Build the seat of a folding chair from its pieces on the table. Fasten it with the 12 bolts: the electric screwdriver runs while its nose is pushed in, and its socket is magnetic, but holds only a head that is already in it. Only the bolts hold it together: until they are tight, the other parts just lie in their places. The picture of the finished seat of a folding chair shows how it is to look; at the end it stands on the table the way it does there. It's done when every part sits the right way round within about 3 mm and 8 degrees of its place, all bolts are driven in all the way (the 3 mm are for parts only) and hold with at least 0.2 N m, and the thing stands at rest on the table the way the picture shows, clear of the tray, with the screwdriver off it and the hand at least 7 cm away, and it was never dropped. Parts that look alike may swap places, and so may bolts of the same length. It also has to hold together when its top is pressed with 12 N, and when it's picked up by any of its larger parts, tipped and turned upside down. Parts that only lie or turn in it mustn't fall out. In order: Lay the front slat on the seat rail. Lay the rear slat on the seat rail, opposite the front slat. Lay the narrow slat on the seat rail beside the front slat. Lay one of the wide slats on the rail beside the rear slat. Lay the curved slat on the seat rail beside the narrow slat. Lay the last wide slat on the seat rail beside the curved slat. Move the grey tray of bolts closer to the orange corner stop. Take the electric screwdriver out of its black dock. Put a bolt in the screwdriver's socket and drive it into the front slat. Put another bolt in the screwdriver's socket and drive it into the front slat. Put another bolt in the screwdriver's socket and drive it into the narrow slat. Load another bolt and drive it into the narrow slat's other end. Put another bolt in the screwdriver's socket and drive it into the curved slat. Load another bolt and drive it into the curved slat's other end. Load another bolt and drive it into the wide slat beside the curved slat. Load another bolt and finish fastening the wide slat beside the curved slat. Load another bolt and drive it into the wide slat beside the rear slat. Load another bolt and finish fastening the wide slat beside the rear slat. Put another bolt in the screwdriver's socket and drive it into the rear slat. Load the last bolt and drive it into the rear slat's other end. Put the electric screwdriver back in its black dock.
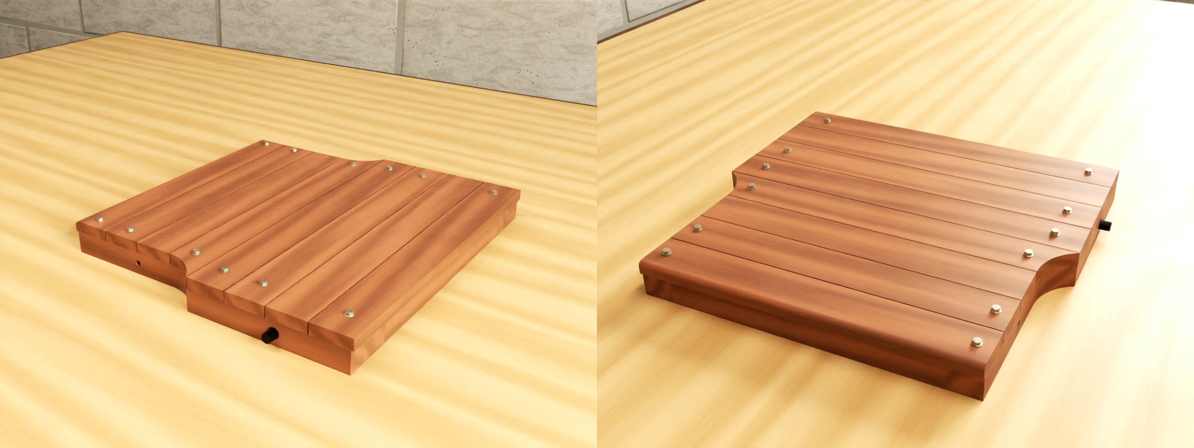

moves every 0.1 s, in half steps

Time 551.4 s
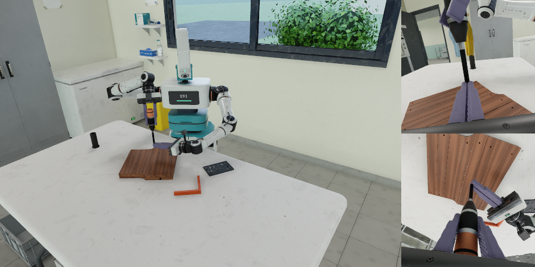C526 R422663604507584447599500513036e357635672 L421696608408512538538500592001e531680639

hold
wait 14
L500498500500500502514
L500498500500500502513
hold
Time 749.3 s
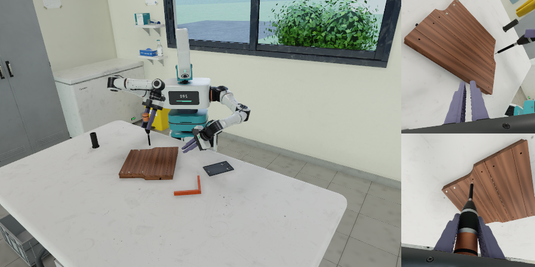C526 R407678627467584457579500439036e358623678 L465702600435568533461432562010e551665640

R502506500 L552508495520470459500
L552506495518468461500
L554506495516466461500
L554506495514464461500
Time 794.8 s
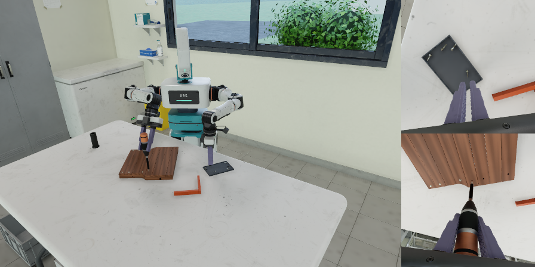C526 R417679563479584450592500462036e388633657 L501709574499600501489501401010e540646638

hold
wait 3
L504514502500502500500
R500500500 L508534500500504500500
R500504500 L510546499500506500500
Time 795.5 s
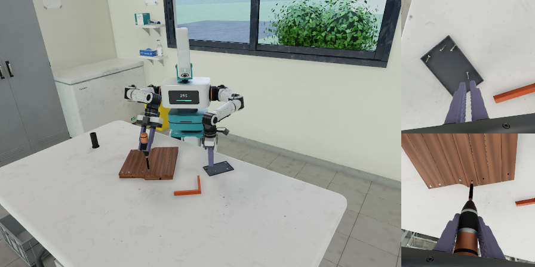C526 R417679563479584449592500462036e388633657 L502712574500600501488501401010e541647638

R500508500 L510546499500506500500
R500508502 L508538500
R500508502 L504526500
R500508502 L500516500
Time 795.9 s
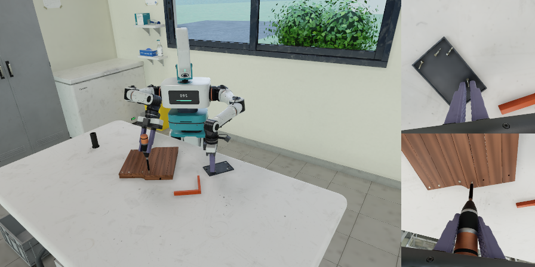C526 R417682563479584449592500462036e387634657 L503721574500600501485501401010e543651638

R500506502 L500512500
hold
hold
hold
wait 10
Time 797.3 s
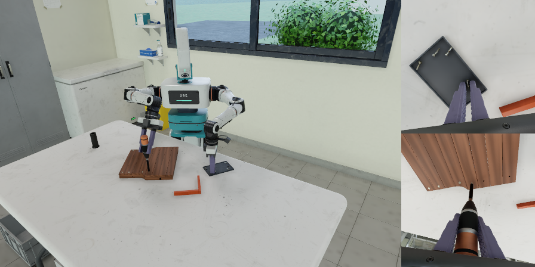C526 R417683563479584449592500462036e387634657 L503722574500600501485501401010e543652638

L500502500500502500497
R500500500
R500502500 L500502502500500500497
R500506500
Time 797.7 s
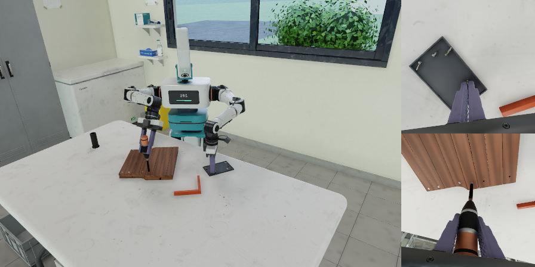C526 R417683563479584449592500462036e387635657 L503722574500600501485501401003e543652638

R500506500 L500500502500500500497
R498506500
R500506500
R500508498
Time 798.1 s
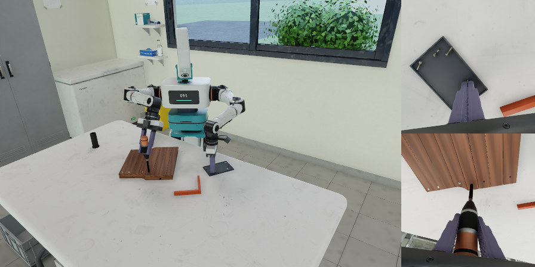C526 R417684563479584449592500462036e387635657 L504722574500600501485501401002e543652638

R500510498
hold
R502508500
hold
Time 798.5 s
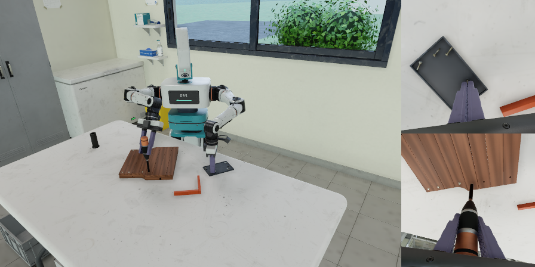C526 R417684563479584449592500462036e387635657 L504722574500600501485501401002e543652638

R502508500
R500508500 L500494498
L498482500
R498508500 L498458500
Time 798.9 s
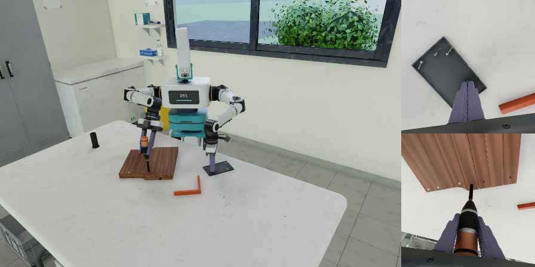C526 R417684563479584449592500462036e387635657 L503720574500600501485501401002e543651638

L500436498
L500436498
R500510498 L500450500
L502474500
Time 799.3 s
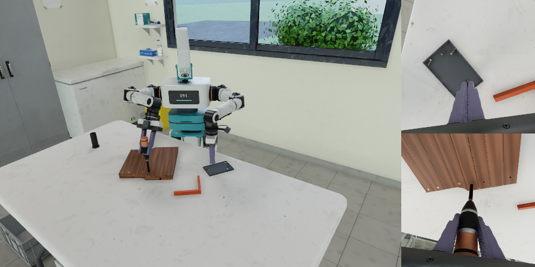C526 R417685563479584449592500462036e386635657 L503707574499600501485501401002e542645638

hold
hold
hold
hold
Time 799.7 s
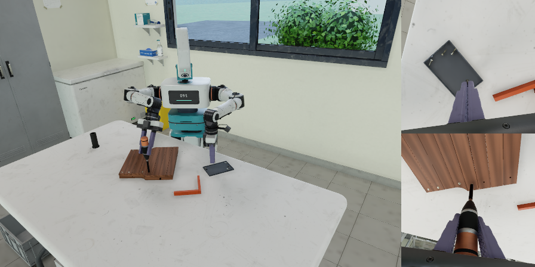C526 R417685563479584449592500462036e387635657 L504707574500600501485501401002e542645638

hold
hold
hold
hold
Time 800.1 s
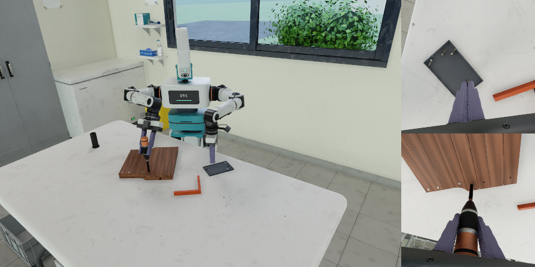C526 R417685563479584449592500462036e387636657 L504707574500600501485501401002e542645638

hold
hold
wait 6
L496500500500504502500
L490500503500512504500
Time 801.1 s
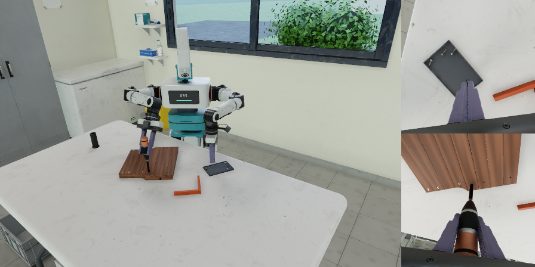C526 R417685563479584449592500462036e387636657 L503707574499600501483501401002e542645638

R500508500 L480500509502522506500
R500510500 L469498514501534510500
L459498520499546514500
R500510500 L457500520497550516500
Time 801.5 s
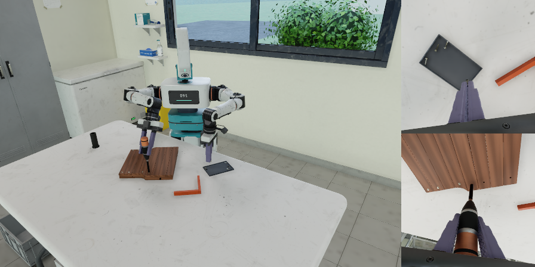C526 R417685563479584449592500462036e386636657 L497707577492600502460499409002e544646638

L455502522497552516500
L455500524495552516500
R500510500 L455500524493552516500
L455500524493552516500
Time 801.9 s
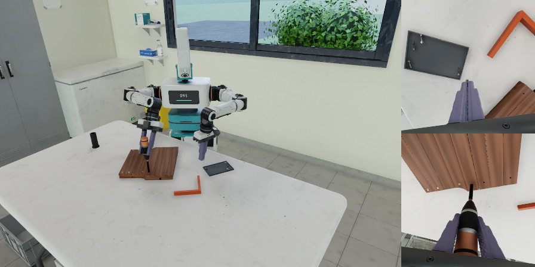C526 R417685563479583449592500462036e386636657 L487706582482598503428489431002e546648639

R500510498 L455500524491552516500
L457498524489550517500
L457498524489550517500
R500510498 L455498522487550517500
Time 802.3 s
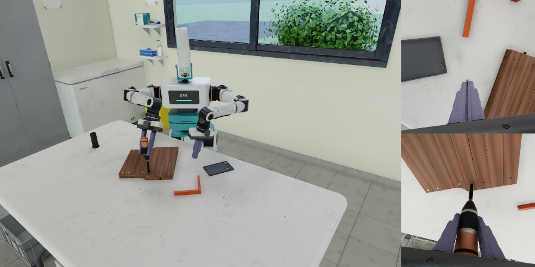C526 R417685563479584449592500462036e387636657 L478706588471596504410474465002e548651639

L453500522485550517500
R500510498 L453500522485550517500
R500510500 L455498522483548517500
L457496522481548519500
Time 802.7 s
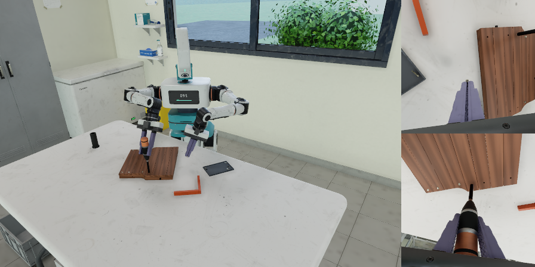C526 R417686563479584449592500462036e387636657 L468706593461592506408461504002e549655639

L457496522481548519500
R502510500 L455500522479548517500
L455498522477546519500
L457498524477544519500e502512502
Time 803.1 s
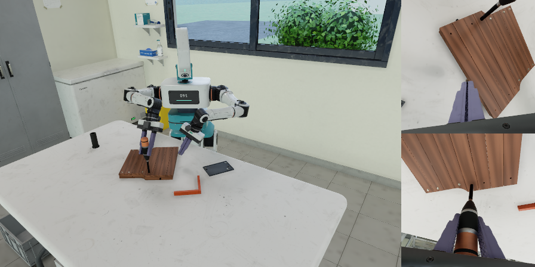C526 R417686563479583449592500462036e386636657 L458705598451587507423453542002e549659639

R500508498e500504498 L457496522475544519500
L455498522473544519500e498520500
R500512500 L455502522473544519500
L457496520471542521500
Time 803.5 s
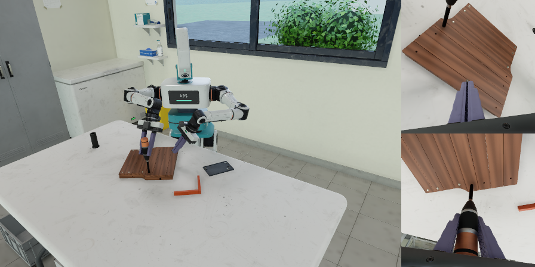C526 R417686563479584449592500462036e386636657 L448704602442581508449455573002e548663639

L457498524469542520500
R498510498 L459498522469540520500
L457496522469540520500
L457498524467538518500
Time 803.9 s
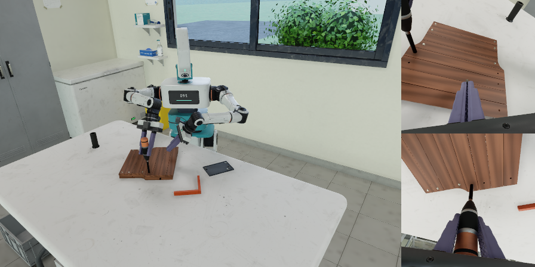C526 R417686563479584449592500462036e386636657 L439704607432573510481470594002e547668640

L459500524465536518500
R500510500 L461502522467534518500
L467510516473528517500
R500510498 L475522511479520513500
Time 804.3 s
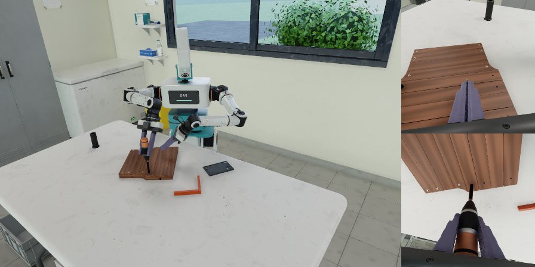C526 R417686563479584449592500462036e386636657 L431704612426566510508493599002e545674640

L486532507488512507500
L494536504
L498534500
R500508500 L500524498
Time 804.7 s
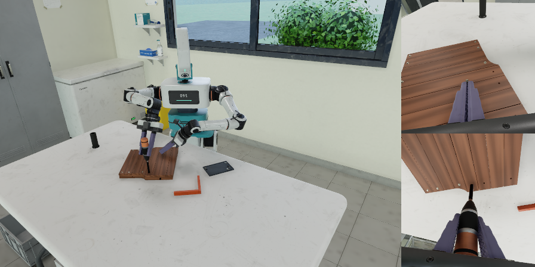C526 R417686563479584449593500462036e386636657 L428711613424564511513499599002e545679641

L500516498
L498510498
L498506500
hold
